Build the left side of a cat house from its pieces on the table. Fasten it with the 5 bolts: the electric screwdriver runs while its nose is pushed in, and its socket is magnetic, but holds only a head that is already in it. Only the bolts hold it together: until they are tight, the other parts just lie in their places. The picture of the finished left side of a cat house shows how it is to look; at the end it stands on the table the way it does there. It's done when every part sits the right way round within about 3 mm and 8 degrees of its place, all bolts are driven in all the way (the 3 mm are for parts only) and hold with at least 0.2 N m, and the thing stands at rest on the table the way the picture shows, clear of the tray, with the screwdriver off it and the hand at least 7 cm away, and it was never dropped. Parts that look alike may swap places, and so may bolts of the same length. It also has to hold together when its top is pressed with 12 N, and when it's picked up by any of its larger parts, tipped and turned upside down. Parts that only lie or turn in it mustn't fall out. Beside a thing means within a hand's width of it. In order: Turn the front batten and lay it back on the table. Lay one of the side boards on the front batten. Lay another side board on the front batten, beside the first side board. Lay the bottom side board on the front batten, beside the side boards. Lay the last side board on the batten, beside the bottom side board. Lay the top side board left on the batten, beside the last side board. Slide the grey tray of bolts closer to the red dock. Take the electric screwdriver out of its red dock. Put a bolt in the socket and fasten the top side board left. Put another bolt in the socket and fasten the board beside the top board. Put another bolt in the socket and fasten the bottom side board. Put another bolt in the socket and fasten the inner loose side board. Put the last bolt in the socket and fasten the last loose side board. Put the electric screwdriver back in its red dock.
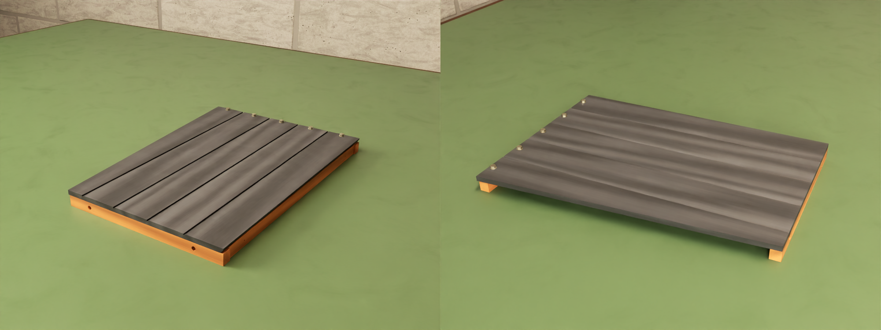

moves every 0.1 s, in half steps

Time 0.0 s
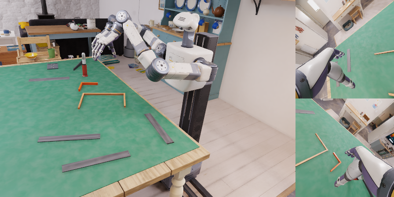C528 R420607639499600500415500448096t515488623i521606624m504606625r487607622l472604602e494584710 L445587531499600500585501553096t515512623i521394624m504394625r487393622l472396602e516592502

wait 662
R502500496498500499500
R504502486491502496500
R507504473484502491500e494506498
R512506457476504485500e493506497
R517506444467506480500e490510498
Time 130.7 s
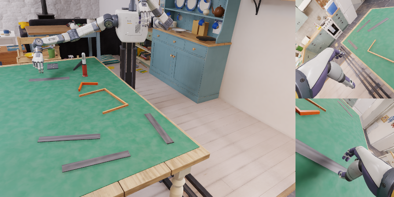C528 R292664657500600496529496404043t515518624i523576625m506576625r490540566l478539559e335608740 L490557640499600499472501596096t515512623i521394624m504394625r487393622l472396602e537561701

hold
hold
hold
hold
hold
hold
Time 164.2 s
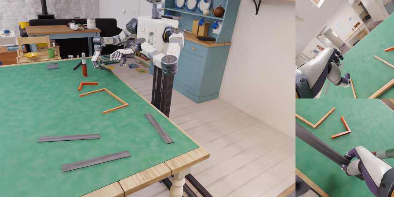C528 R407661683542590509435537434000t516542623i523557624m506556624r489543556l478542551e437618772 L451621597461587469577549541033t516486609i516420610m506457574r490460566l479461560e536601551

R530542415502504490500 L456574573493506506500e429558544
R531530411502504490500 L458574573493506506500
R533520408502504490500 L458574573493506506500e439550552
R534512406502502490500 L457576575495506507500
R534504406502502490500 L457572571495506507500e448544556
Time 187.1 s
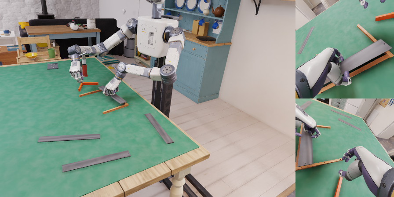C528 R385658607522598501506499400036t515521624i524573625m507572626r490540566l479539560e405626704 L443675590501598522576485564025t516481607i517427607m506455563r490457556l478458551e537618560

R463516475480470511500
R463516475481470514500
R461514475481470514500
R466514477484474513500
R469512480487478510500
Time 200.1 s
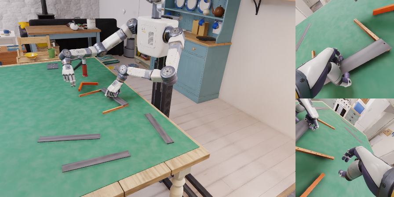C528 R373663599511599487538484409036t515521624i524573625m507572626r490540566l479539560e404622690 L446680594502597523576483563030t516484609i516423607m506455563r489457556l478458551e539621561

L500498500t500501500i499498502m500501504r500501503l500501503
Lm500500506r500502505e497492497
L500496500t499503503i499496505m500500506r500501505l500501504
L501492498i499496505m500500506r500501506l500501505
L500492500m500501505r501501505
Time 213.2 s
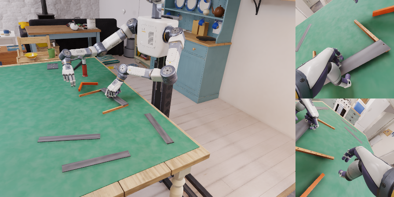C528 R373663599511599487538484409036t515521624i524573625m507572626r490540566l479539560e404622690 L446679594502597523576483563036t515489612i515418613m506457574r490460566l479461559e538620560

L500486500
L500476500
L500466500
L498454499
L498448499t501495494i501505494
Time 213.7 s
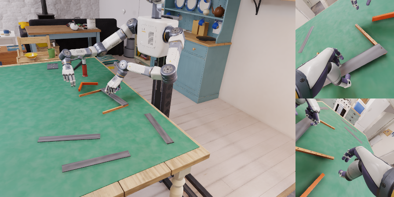C528 R373663599511598487538484409036t515521624i524573625m507572626r490540566l479539560e404622690 L446672594502597523576484563036t515489612i515418613m506457574r490460566l479461559e538618559

L500450500
L502456501t501496495i501504495
L500466500t500500499i500499500e494482489
L500476500t500496499i500503499m500500499r500500499
Lt500494499i501506498m500500497r500500497l500500497
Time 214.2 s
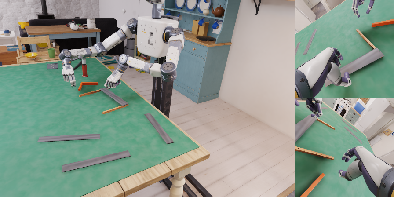C528 R373663599511599487538484409036t515521624i524573625m507572626r490540566l479539560e404623690 L446661594502597523576484563027t516482606i516424607m506457574r490460565l479461559e537613557

L500496500t500493499i501507498
Lt500502500i500499500m500500501r500500501l500500501
Lm500500503l500500502
Li499496501
Ll500500501
hold
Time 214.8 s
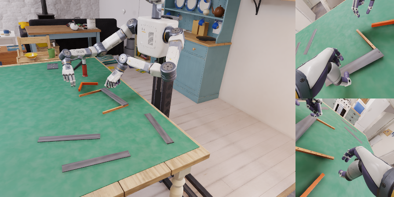C528 R373663599511599487538484409036t515521624i524573625m507572626r490540566l479539560e404623690 L446661594502597523576484563027t516482606i516424607m506457574r490460566l479461559e537613556

hold
hold
B502506494
B505518481
B509534467
R504500495500500500500 B511547455
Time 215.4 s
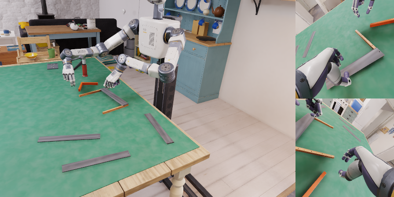C528 R373663602510598486531483407036t515521624i524573625m507572626r490540566l479539560e408623690 L445661592504597522580484558027t516482606i516424607m506457574r490460566l479461559e534613550

B511554448
B510556445
B508553448
R497502503 B504544457
B501531469
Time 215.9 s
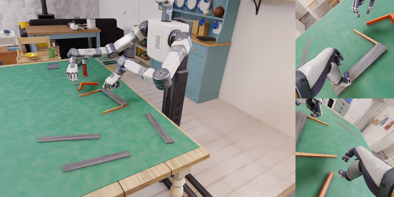C528 R377663607508598484514483402036t515521624i524573625m507572626r490540566l479539560e428623688 L446661584508597522589483542027t516482606i516424607m506457574r490460566l479461559e525613527

B501515485
hold
hold
hold
hold
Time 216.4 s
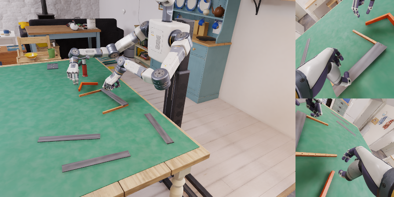C528 R377663608507598484513483402036t515521624i524573625m507572626r490540566l479539560e431623688 L446661584508597521590483541027t516482606i516424607m506457574r490460566l479461559e524613524

hold
hold
hold
hold
hold
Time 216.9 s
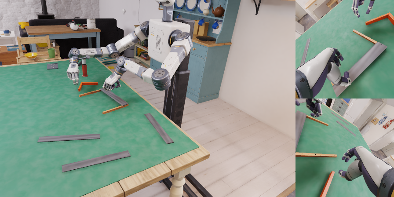C528 R377663608507598484513483402036t515521624i524573625m507572626r490540566l479539560e431623688 L446661584508597521590484541027t516482606i516424607m506457574r490460566l479461559e524613524

hold
hold
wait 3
Lt500500501i500500502
Lt501503507i500495509m499499507
Lt502511515i501483516m499490530
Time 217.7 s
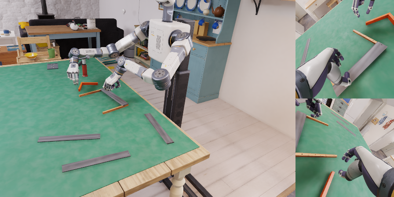C528 R378663608507598484513483402036t515521624i524573625m507572626r490540566l479539560e431623688 L446661584508597521590484541031t517484611i516420614m506456579r490460566l479461559e524613524

Lt499521516i503472513m499463547
Lt497524510i507477507m501441541
Lt499518502i505490501m501447520
Lt500508499i504499500m501475504
Lt500504499i502500500m500490499
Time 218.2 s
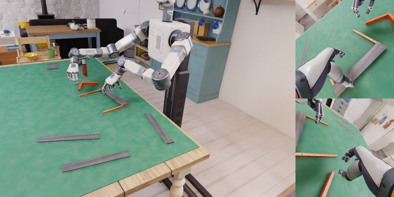C528 R378663608507598484513483402036t515521624i524573625m507572626r490540566l479539560e431623688 L446661584508597521590484541096t516510623i523395624m506398626r490460566l479461559e524613524

Lm500496499
hold
Li500501501
Li500500501
hold
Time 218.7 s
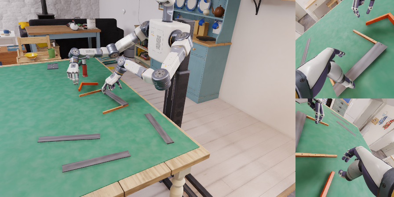C528 R378663608507598484513483402036t515521624i524573625m507572626r490540566l479539560e431623688 L446661584508597521590484541096t515512623i524394624m506393625r490460566l479461559e524613524

hold
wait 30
L501500498500502500500t500485501i500511500m500511500
L504500495500506500500t500483501i500512500m500513500
L510502491501512503500t500486501i500511500m500512500
L517502486501520503500t500488500i500511500m500512500
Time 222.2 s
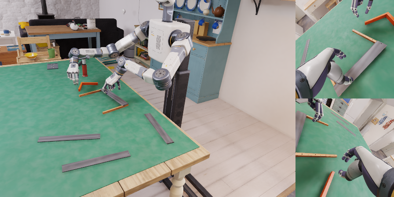C528 R377663608507598484513483402036t515521624i524573625m507572626r490540566l479539560e431623688 L447661583508597521591484537075t515497624i523408625m506406625r490460566l479461559e526613523

L524504480503526503500t500486500i500513500m500512500
L530502476503532503500i500512500m500512500
L533504475503536503500t500496500i500504500m500511500
L533504473502538505500t500498500i500505500m500505500
L531504472502540505500t500502500i501500500m500501500
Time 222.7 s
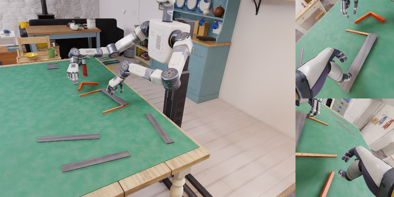C528 R378663608507598484513483402036t515521624i524573625m507572626r490540566l479539560e431623688 L455662577511597520599487510048t515484624i523421626m506422625r490460566l479461559e538609516

L532504470503540503500t500497500i500503500m500501500l500500499
L532502470503540503500t500491499i500505499m500504499r500500497l500500498
L532504470503538503500t501487498i499507499m500506499l500500497
L531504472503538503500t501489498i500506499m500506499r500500497e538472483
L532506470503538503500t500505501i500497501m500499501r500500502l500500502
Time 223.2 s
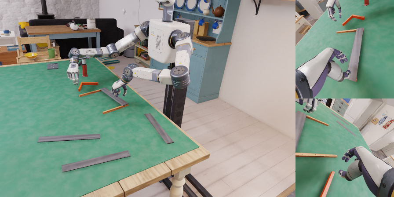C528 R378663608507598484513483402036t515521624i524573625m507572626r490540566l479539560e431623688 L462663571514597518597490479032t516475623i523428625m506426624r490460563l479461557e548602511

L532504470504538506500r500500502l500500502
L533504473503540503500
L533504473503540503500r500500501l500500501
L531504472503540503500
L531506472502538505500t500501500
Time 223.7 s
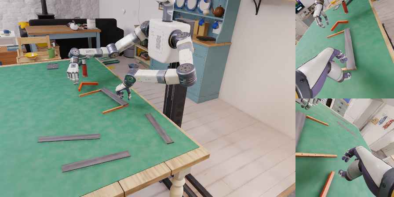C528 R378663608507598484513483402036t515521624i524573625m507572626r490540566l479539560e431623688 L472664563516598515583495445042t515481625i523424626m506425625r490460565l479461559e556599510

L531504472502538505500
L533504473503540503500
L533504473503540503500
L534504471503540503500
L533504473502540505500
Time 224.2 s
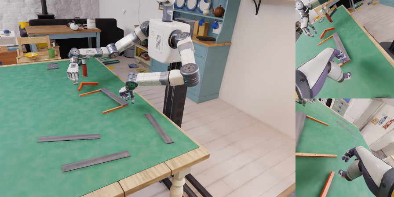C528 R378663608507598484513483402036t515521624i524573625m507572626r490540566l479539560e431623688 L480665556517598511560499420043t515482625i523424626m506425625r490460566l479461559e560598509

L531504472502540505500e503494497
L531504472503538503500
L532504470503538503500
L534504471503538503500
L534504471503540503500
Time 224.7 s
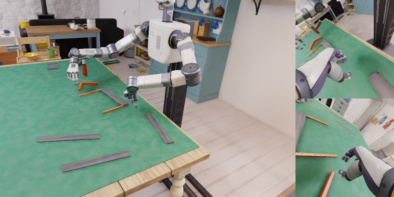C528 R378663608507598484513483402036t515521624i524573625m507572626r490540566l479539560e431623688 L489666548516598508530503405043t515482625i523424626m506425625r490460566l479461559e561598509

L531504472503538503500
L531504472503538503500
L533504473501538503500
L533502473500540504500
L533504473502540505500
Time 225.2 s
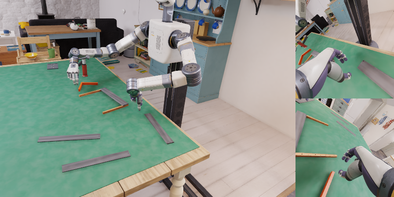C528 R378663608507598484513483402036t515521624i524573625m507572626r490540566l479539560e431623688 L497667541514599505496505400043t515482625i523424626m506425625r490460566l479461559e562598509

L533504473503538503500
L534506471501538503500e499492497
L534504471501538503500
L531504472503538503500
L533504473503538503500
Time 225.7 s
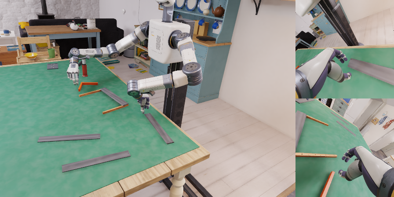C528 R378663608507598484513483402036t515521624i524573625m507572626r490540566l479539560e431623688 L505668534512599503464507407043t515482625i523424626m506425625r490460566l479461559e562596509

L533504473502540505500
L533504473502540505500
L534504471501538503500
L534504471501538503500
L534504471503538503500
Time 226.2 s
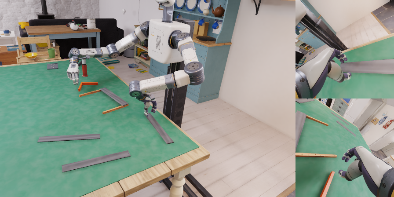C528 R378663608507598484513483402036t515521624i524573625m507572626r490540566l479539560e431623688 L514669526508600501434506425043t515482625i523424626m506425625r490460566l479461559e565595509

L534504471503538503500
L533504473503538503500
L531504474500536504500
L527504477500534504500e513486499
L523504482501526503500
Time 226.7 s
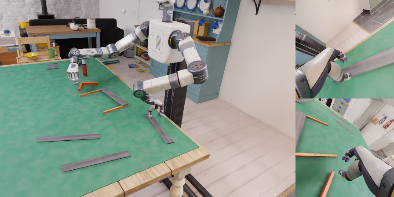C528 R378663608507598484513483402036t515521624i524573625m507572626r490540566l479539560e431623688 L521670520505600501415505447043t515482625i523424626m506425625r490460566l479461559e569593508

L514502487502518501500
L510502491500510500500
L503500497500506500500
hold
L500500500500500500500
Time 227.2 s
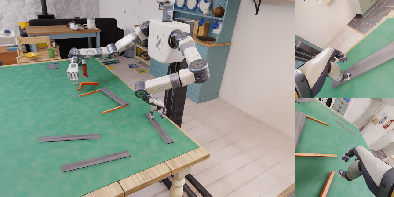C528 R378663608507598484513483402036t515521624i524573625m507572626r490540566l479539560e431623688 L524671518504600501409504458043t515482625i523424626m506425625r490460566l479461559e570592508

hold
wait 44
L497504501
L497510501
L497520501500502500500
L497526501
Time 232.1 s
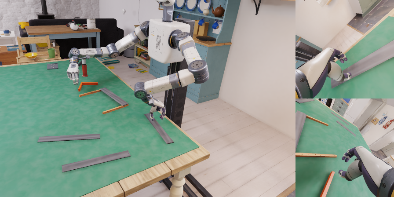C528 R378663608507598484513483402036t515521624i524573625m507572626r490540566l479539560e431623688 L523673518504600501409504458043t515482625i523424626m506425625r490460566l479461559e569593509

L496526500
L496522500
L498516499
L500510500
hold
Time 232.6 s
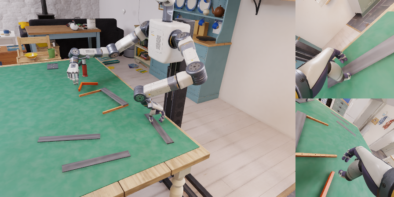C528 R378663608507598484513483402036t515521624i524573625m507572626r490540566l479539560e431623688 L523678518504600501409504459043t515482625i523424626m506425625r490460566l479461559e568595509

hold
hold
hold
hold
hold
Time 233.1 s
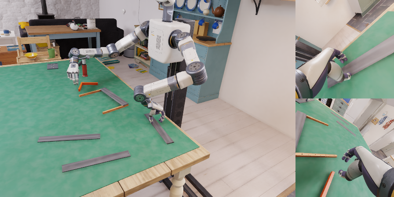C528 R378663608507598484513483402036t515521624i524573625m507572626r490540566l479539560e431623688 L523678518504600501409504459043t515482625i523424626m506425625r490460566l479461559e568595509

Lt499500500
hold
hold
L500502500
L500506500
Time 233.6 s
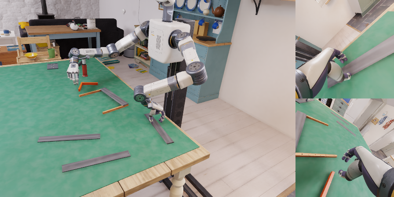C528 R378663608507598484513483402036t515521624i524573625m507572626r490540566l479539560e431623688 L523678518504600501409504459043t515482625i523424626m506425625r490460566l479461559e568595509

L500510500
L502514501t499500499
L502514501
L500512500
L498508499t500497500
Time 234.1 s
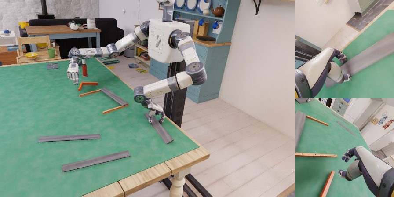C528 R378663608507598484513483402036t515521624i524573625m507572626r490540566l479539560e431623688 L522679518504600500409503459045t514484623i523424626m506425625r490460566l479461559e567596509

L496506498
L496506498t500497501
L496508498
L496508498
L495510496
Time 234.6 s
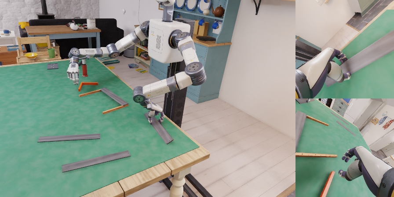C528 R378663608507598484513483402036t515521624i524573625m507572626r490540566l479539560e431623688 L521679517504600500409503459041t515480624i523424626m506425625r490460566l479461559e566596509

hold
L496510498t500502501
Lt501504501
hold
Lt500506501
Lt500507501
Lt500508501e511536511
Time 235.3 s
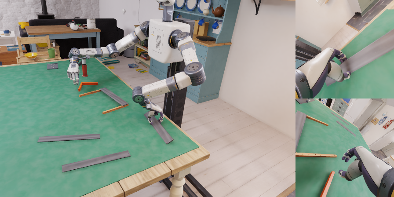C528 R378663608507598484513483402036t515521624i524573625m507572626r490540566l479539560e431623688 L521679517504600500409503459038t515478624i523424626m506425625r490460566l479461559e566597509

Lt500509502
Lt500509501
Lt500505501i500502500m500501500
L497510497t500503501
Lt500501501i500503500m500502500
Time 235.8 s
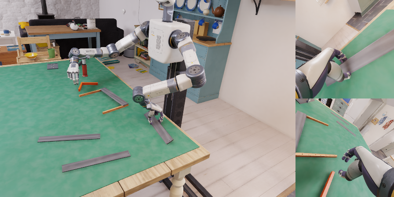C528 R378663608507598484513483402036t515521624i524573625m507572626r490540566l479539560e431623688 L521679517504600500409503459039t515480624i523425626m506425625r490460566l479461559e568600510

L495510496t500498500
L495510496t501492498i500505499m500505499r500500498l500500498
L495510496t501486496i500508498m500508497r500500497
L494508498t502480495i499511498m500511497l501500497
L494506498t502480495i499509498m500509498r500500497
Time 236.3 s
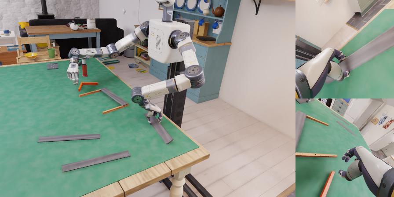C528 R377663608507598484513483402036t515521624i524573625m507572626r490540566l479539560e431623688 L519679516504600501409503459019t515468622i523434624m506434623r490460563l479461557e566601510

L493502495t501491498i500503499m500502500r500500497l501499498
L490498493t500497500i500505499m500503500l500500498
L488496493t500498500i500504500m500505499r500499497l500500498
L487496495t500495499i499505500l500500498
L487498495t501493498i499505500m500505499
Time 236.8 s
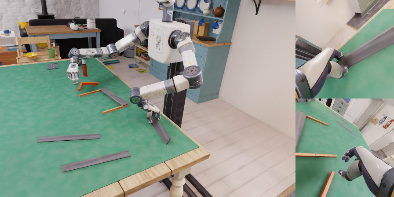C528 R377663608507598484513483402036t515521624i524573625m507572626r490540566l479539560e431623688 L517679515504600501409504459003t516458621i523440624m506439623r491459559l479460554e564602510

Lt501490497i499506499m500506499r499499499l500499499
L496500498t501489496i500507498m500507498r499499499l500499499
L498494499t501488495i499509497m499508497r499499499l500499499
L500488500t501486495i499510497m499510497r500499498l500499499
L500476500t501486494l500499499
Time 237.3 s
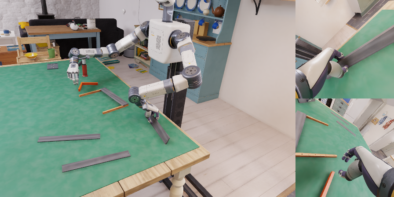C528 R378663608507598484513483402036t515521624i524573625m507572626r490540566l479539560e431623688 L516678515504600501409504459001t516457621i523441624m506440624r490458558l479459553e563602510

L502466501t502485493m500509496r500499499l500499499
L500454500t502483493i499511497m500510496
L500444500i499511496m500509496l500500499
L500438500t501483492
L502440501t501482492i498511496m499509496e508464492
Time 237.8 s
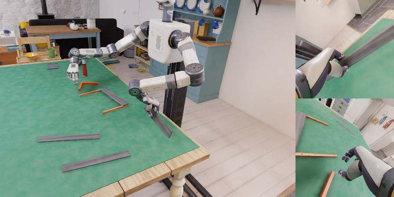C528 R378663608507598484513483402036t515521624i524573625m507572626r490540566l479539560e431623688 L516666515504600501409504459000t517457622i524442625m507442624r490457556l478458551e566597509

L500458500
L500480500
hold
hold
Lt501481491
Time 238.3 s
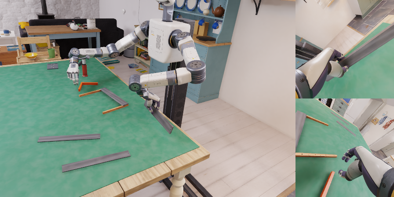C528 R378663608507598484513483402036t515521624i524573625m507572626r490540566l479539560e431622688 L516660515504600501409504459000t517457622i523442625m506443624r490457556l478458551e566593508

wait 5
Li498512495
hold
hold
hold
Li498511496
hold
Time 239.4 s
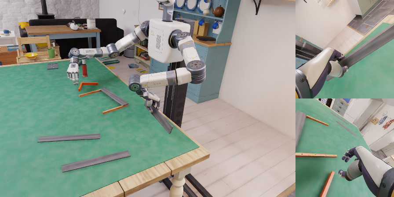C528 R378663608507598484513483402036t515521624i524573625m507572626r490540566l479539560e431622688 L516661515504600501409504459000t517457622i524442625m506443624r490457556l478458551e566593508

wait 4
Lt500481491m500508497
hold
hold
hold
Lt501481491
hold
hold
hold
Li498512495
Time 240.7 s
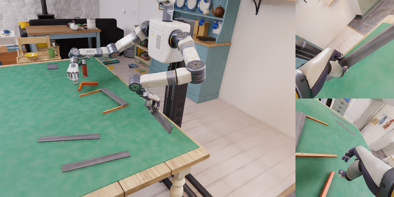C528 R378663608507598484513483402036t515521624i524573625m507572626r490540566l479539560e431622688 L516661515504600501409504459000t517457622i524442625m506442625r490457556l478458551e566593508

hold
hold
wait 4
Rt500499501i500502501m499500499
Rt500492502i499510502m499491495
Rt500480502i496521502m498476477
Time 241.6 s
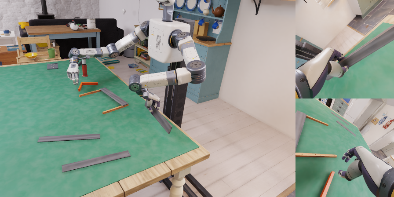C528 R378663608507598484513483402039t515519625i524576626m506570624r490540566l479539560e431622688 L516661515504600501409504459000t517457622i524443625m506442625r490457556l478458551e566593508

Rt500473499i494524499m499474462
Rt500475497i493521496m502482459
Ri495513496m502494476
Rm500500488
Rm500500495
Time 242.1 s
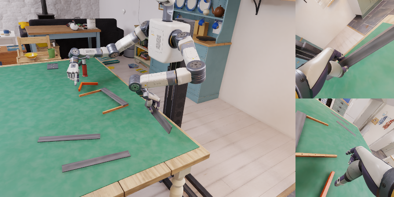C528 R378663608507598484513483402071t515489623i515605624m506543578r490540566l479539560e431622688 L516661515504600501409504459000t517457622i524443625m506442625r490457556l478458551e566593508

Rm500500496
hold
hold
hold
hold
hold
hold
hold
hold
hold
hold
hold
hold
hold
hold
Lt502480490
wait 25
Rt500502501i500498501
